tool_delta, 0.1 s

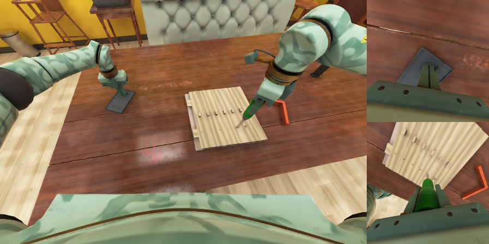R 237 328 248, 0 100 -1, 58 1 81, 37. L -322 484 459, 0 100 0, 99 0 13, 2. Base. Head 0 60. Camera 499, 0 87 50, 100 0 0

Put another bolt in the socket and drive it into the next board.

R501500499500500500483 L500500502500500500499 B500500500
